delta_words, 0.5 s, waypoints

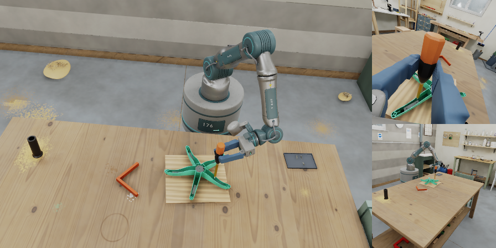R 192 1077 933, -93 24 -27, -28 0 96, 31. Base. Camera 1283, 4 70 71, 100 -6 0

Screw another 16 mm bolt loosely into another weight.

R right 4 down 6 away 4 tipaway 0 close 9 B500500500
